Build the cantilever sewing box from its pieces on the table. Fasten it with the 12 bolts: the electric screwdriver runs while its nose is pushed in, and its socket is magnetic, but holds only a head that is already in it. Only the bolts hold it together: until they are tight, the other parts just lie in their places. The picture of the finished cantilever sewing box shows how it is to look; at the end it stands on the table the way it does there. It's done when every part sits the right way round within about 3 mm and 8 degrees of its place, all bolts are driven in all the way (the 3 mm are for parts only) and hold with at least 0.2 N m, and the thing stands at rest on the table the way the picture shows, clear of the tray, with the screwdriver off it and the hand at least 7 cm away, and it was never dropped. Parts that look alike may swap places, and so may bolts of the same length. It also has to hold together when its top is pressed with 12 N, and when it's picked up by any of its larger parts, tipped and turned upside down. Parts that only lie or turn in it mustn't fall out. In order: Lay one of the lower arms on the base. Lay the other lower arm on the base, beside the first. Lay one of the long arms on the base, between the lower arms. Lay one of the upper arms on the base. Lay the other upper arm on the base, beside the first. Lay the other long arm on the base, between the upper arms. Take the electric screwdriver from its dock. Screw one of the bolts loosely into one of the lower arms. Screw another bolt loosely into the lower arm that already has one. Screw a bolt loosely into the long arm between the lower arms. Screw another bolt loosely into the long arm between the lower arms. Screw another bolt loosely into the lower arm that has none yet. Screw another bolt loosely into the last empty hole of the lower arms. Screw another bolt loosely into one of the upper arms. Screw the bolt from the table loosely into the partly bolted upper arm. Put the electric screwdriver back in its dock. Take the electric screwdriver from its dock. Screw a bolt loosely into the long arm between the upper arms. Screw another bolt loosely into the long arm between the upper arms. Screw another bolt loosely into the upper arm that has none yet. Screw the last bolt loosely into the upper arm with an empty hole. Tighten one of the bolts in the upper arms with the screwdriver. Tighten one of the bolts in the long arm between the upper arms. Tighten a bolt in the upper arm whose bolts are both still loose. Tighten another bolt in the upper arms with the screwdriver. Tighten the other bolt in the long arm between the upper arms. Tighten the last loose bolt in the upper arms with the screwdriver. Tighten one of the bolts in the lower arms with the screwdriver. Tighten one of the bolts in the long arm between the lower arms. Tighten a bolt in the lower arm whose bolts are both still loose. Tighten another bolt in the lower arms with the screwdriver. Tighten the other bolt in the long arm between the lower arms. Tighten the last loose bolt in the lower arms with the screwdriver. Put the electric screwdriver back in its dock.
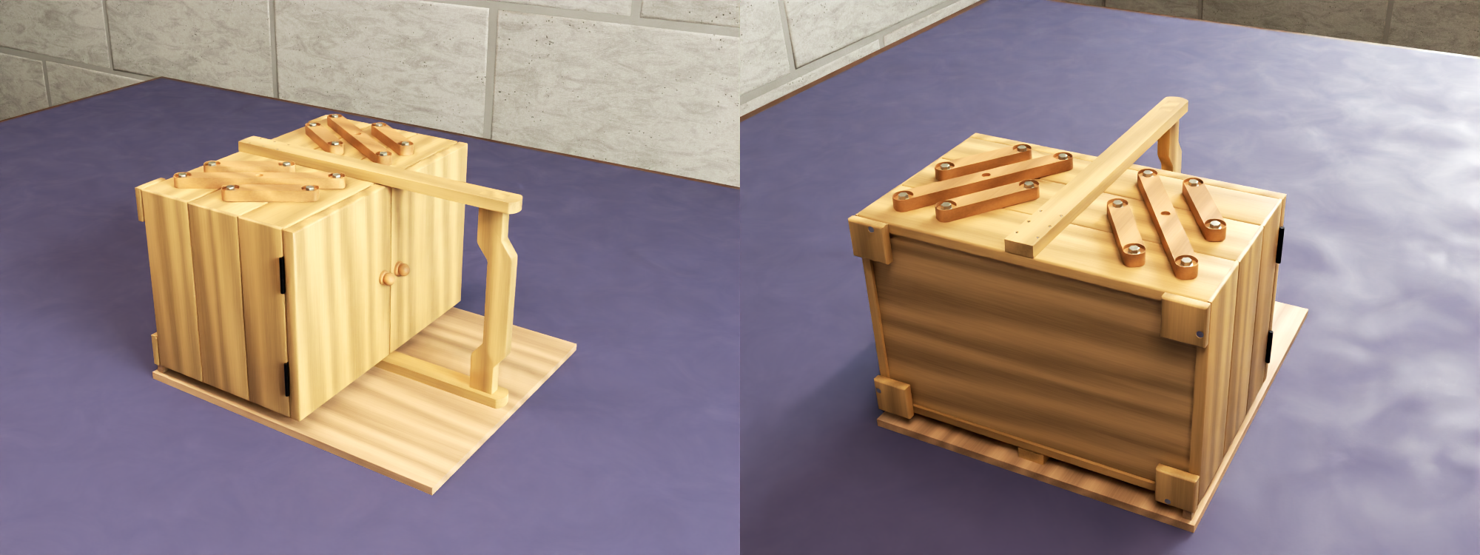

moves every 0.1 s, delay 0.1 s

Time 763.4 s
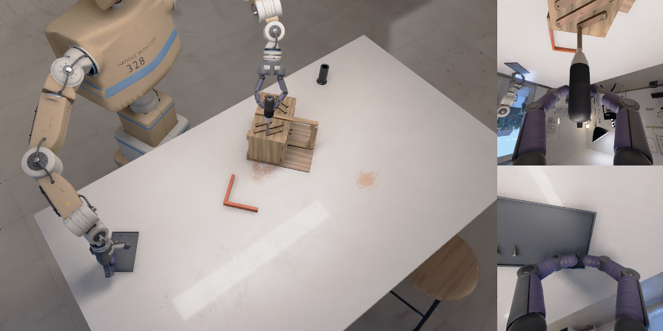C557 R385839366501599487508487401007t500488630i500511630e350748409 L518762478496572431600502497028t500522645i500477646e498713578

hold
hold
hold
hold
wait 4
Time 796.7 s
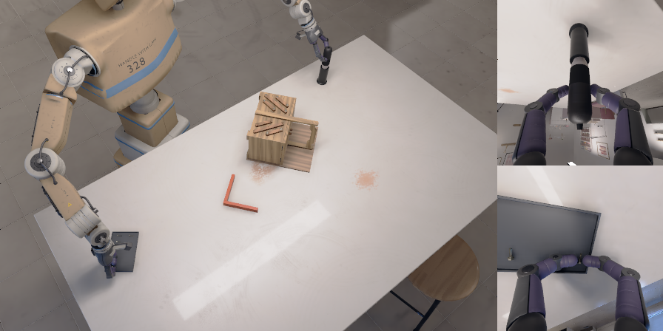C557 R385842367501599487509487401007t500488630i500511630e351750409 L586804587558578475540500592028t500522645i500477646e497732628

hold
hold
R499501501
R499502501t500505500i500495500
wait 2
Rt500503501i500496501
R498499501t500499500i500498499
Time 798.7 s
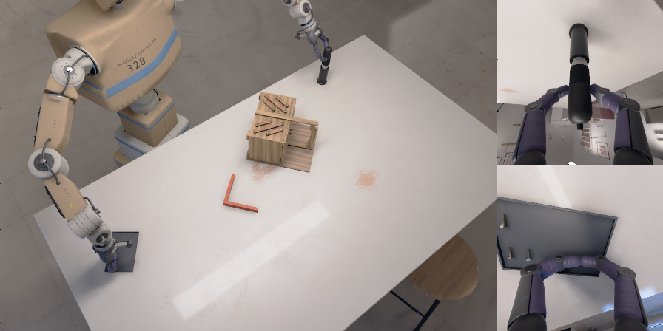C557 R385843372500600495509495401000t500493629i500507630e353751410 L586804587558578475540500592028t500522645i500477646e497732628

Rt500497501i500502500
Rt500500501i500498500
Rt500502500i500495498
Rt500501501i500496499
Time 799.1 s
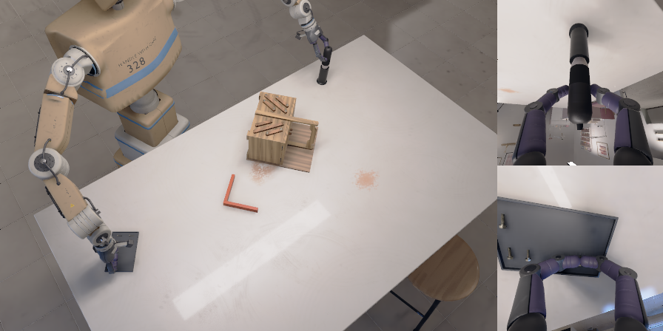C557 R385843372500600495509495401000t500492627i500507629e353751410 L586804587558578475540500592028t500522645i500477646e497732628

Rt500501501
Rt500502501i500495499
Rt500502500i500494498
R499500500t500503500
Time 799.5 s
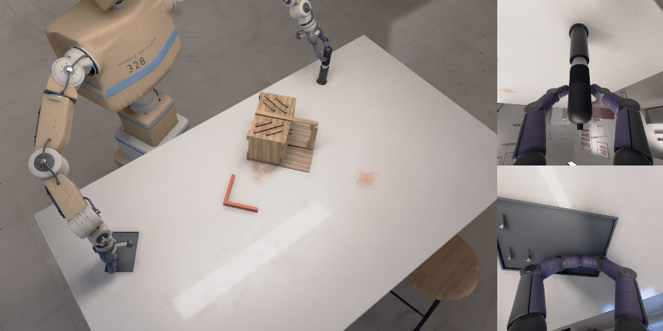C557 R385843372500600495509495401000t500493628i500507629e353751410 L586804587558578475540500592028t500522645i500477646e497732628

R499496500t500503499i500493497
R499491501t500504499i500492496
R498487501t500505497i500491495
R498488501
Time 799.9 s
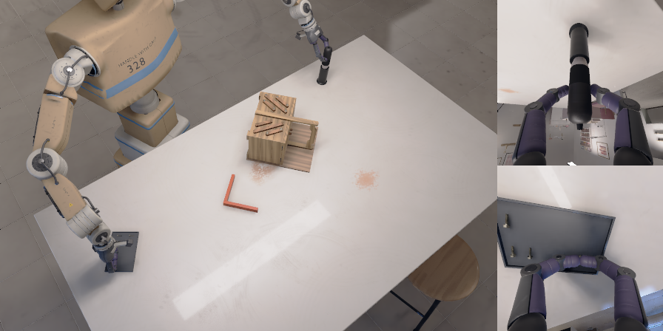C557 R385841372500600495509495401000t500493629i500506630e352750409 L586804587558578476540500592028t500522645i500477646e497732628

R499493501
hold
hold
hold
hold
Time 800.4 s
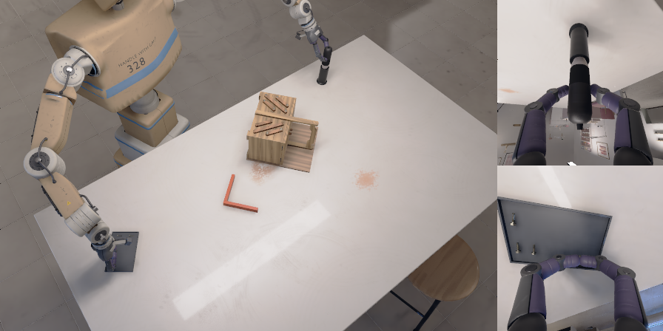C557 R385839372500600495509495401000t500493629i500506630e351749409 L586804587558578475540500592028t500522645i500477646e497732628

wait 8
R499497501 L499495501
R499493501 L499489501
R500487502500499500500 L499479501
R501480505501496499500 L498469500
R505478514503489496500 L498462500
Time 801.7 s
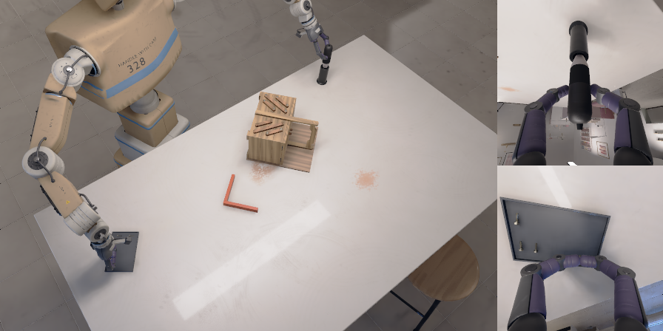C557 R385836372500600495509495401000t500493629i500506630e350748409 L586800588558578475540500592028t500522645i500477646e497730628

R512481525505479492500 L498460500
R517484532506473489500 L497459499
R520486534506470487500 L496458497500501500500
R520488534505470486500 L491459492501503501500
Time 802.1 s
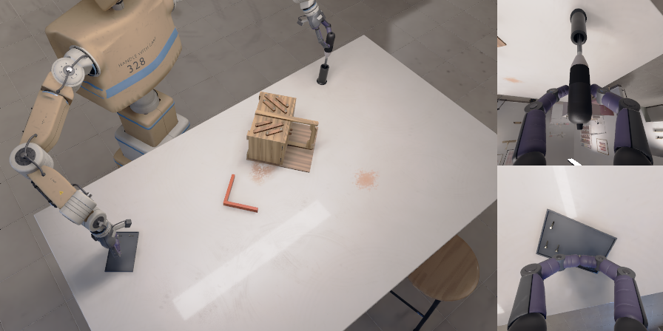C557 R391827383513599504541498409000t500493629i500506630e341743409 L585782587558578475540500592028t500522645i500477646e496721629

R520489534504471485500 L482461485502506502500
R520489535503471483500 L471467477502509502500
R520488536501470482500 L463475471502511503500e497485500
R520488536499471481500 L459481469503513503500
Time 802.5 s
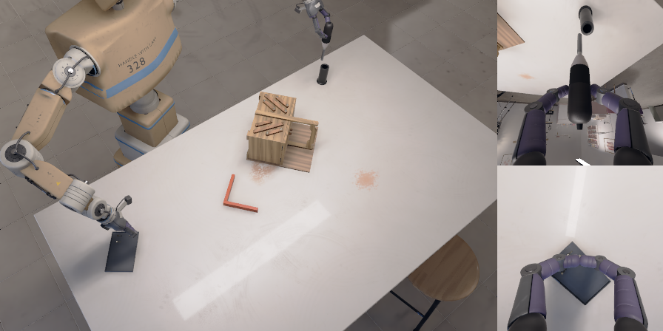C557 R401823397530594517575487435000t500493629i500506630e335741410 L576767580553580472549498587028t500522645i500477646e494715630

R520488535498472480500 L458482467503514503500
R521488535498473479500 L457482467502514503500e498484495
R521488535497474478500 L457482467502514503500e496479494
R521488535495475477500 L458483468502514503500e496478492
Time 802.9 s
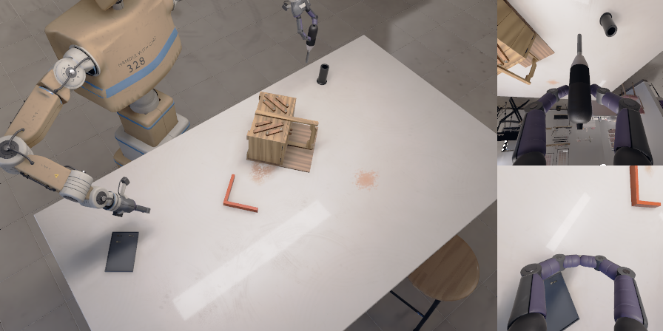C557 R410818412546584529588461471000t500493629i500506630e331739412 L558760565544583465565497576028t500522645i500477646e493708629

R521488534493476477500 L458483468501514503500e496479491
R522488535492477476500 L458483468501515503500
R521489536492478475500 L459484468500515503500e497481488
R521490537491479474500 L459484467500515502500
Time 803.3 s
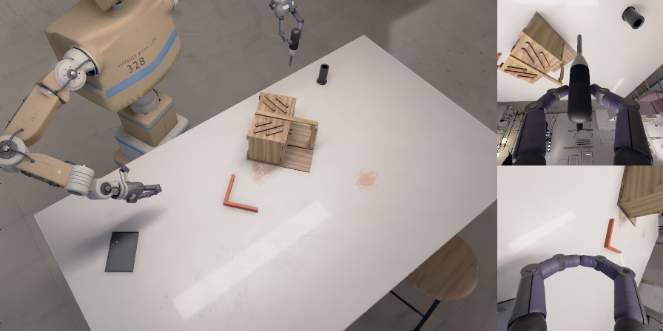C557 R421814427560569540573432507000t500493629i500506630e330740412 L539754551533585459580498560028t500522645i500477646e491699626

R521489534490481474500 L460485469500514502500
R521488534489482472500 L460487467499514502500
R520488534489484472500t500506497 L461491467499514502500e500490482
R520488536488486472500e510517501 L459492466499515501500
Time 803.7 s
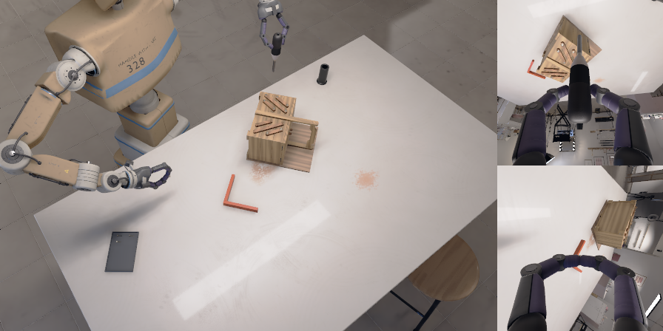C557 R430810439570553548542415533000t500493629i500506630e331744412 L524749539524585454589499545028t500522645i500477646e491696621

R519488535487488472500 L458492467499514501500
R520487535486489472500t500504497i500494496 L458493468498514502500
R520488537486490471500t500502498i500497498 L458494468498514501500
R521488537486492470500 L458493467497514501500
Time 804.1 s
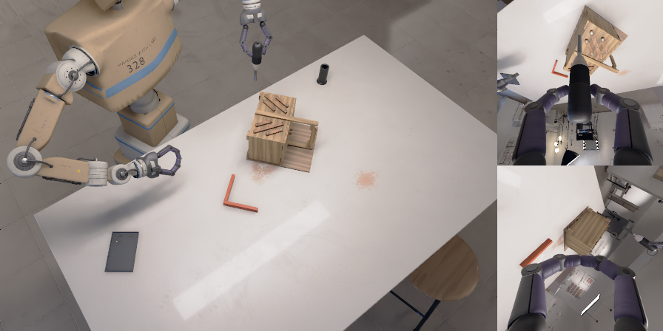C557 R440805454577533554497416555000t500493629i500506630e335753413 L506746524512585449597501525028t500522645i500477646e491691613

R520488534486494471500 L460493468497514501500
R521488536485495470500i500496498 L458493466497514501500
R520489535485497471500t500503498i500495497 L459493467496514500500
R521489536485499471500t500504498i500494497 L458494467496514500500
